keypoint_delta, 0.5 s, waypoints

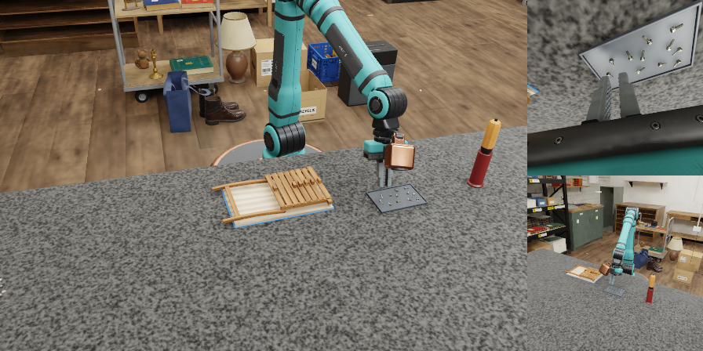R 345 801 1079, 4 94 -34, 99 0 12, 12. Base. Camera 855, 0 58 81, 100 0 0

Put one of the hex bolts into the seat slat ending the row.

R492575561514414389514415390 B500500500
